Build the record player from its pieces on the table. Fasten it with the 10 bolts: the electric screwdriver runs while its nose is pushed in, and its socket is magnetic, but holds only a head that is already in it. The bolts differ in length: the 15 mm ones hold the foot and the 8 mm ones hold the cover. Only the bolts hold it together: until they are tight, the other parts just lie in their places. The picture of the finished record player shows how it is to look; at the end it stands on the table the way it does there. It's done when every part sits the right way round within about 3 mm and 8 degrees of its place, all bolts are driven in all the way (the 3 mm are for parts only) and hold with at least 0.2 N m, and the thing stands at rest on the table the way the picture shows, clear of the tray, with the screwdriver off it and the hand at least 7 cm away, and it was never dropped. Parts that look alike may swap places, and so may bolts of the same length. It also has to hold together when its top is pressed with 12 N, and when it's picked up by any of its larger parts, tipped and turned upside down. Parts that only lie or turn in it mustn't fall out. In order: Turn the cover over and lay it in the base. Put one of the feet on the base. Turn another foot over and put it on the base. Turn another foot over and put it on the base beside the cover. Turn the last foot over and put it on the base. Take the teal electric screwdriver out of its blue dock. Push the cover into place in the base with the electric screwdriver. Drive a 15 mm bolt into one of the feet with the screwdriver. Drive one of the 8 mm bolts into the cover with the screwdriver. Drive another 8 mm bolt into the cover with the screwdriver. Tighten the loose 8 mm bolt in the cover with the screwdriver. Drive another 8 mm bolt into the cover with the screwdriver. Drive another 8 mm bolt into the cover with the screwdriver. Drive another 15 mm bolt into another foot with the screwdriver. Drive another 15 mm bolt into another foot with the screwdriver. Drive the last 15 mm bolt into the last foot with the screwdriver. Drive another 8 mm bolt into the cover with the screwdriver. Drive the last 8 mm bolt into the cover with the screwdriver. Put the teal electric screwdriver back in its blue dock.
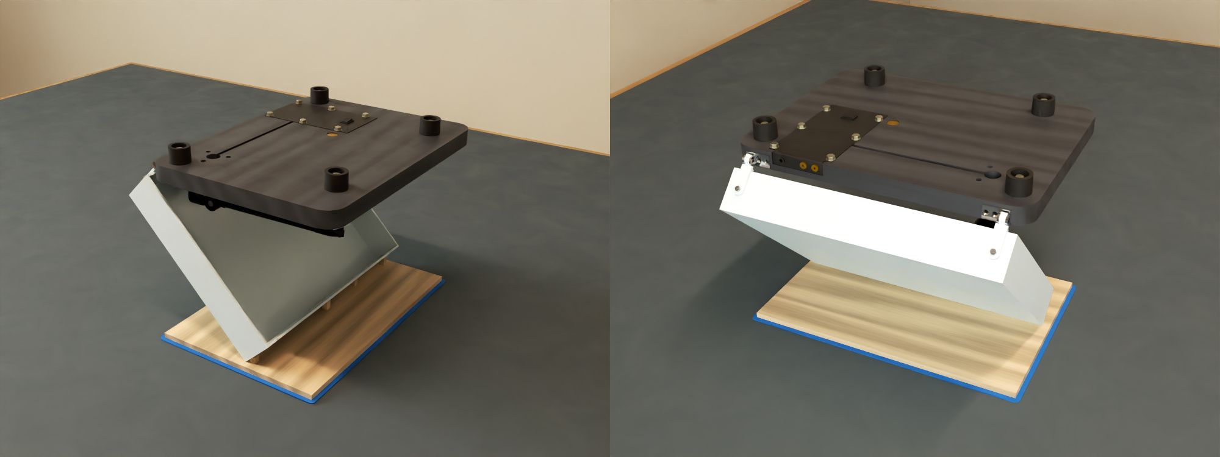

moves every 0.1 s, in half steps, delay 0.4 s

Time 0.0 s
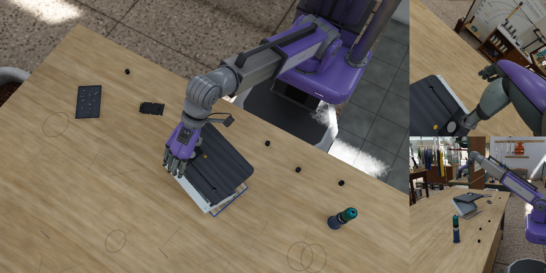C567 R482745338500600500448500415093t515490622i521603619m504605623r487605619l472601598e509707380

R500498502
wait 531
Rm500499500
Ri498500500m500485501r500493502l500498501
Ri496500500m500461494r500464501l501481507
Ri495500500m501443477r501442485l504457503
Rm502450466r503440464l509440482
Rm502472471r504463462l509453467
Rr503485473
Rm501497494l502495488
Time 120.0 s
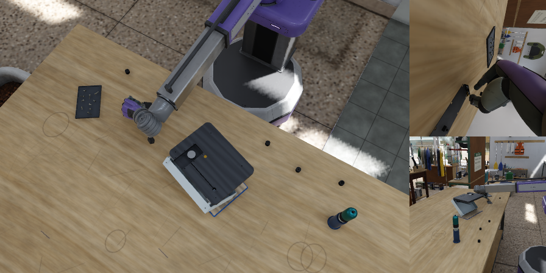C567 R426818420516564575401508514000t515534622i516561622m506537586r491531578l481532570e460777402

R500508502
R499506502
R500502502
hold
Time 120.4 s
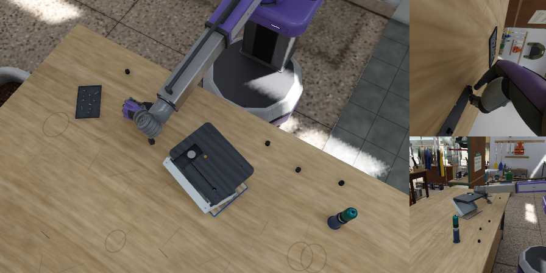C567 R427821420516564575401508514000t515534622i516561622m506537586r491531578l481532570e460779401

hold
hold
hold
hold
hold
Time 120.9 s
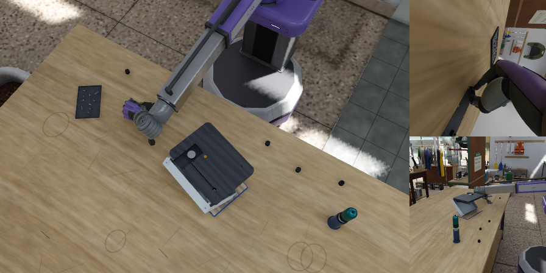C567 R426822420516564575401508514000t515534622i516561622m506537586r491531578l481532570e460781401

hold
R500496502
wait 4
Rt500503500i500498500
R500496502t500503499
Rt501507498i501493499m500499498r500500497l501500498
Rt501511496i502489497m500498496r500499496l502499496
Rm500498496r500499496
Rt499497502i499504501m500501502r500500502l500501502
Rt499495503l500501502
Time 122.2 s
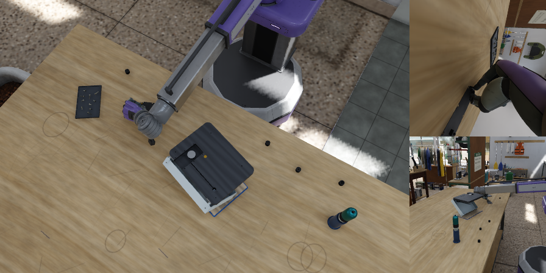C567 R427822420516564575401508514000t515536622i516560622m506537586r491531578l481532570e460780401

R500496502t499495502i499506501l500501502
Rt500500501i500499500l500500502
Rt500505500
Rt500506500i499504501
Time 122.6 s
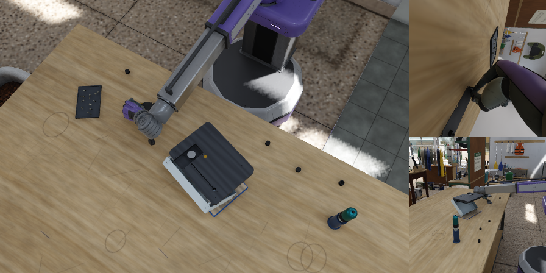C567 R427821420516564575401508514000t516541620i517554620m506536584r492530576l482531567e460780401

Rt500506499i500502500
Ri500498499m500499500
Ri501497499
R499496502i499506501
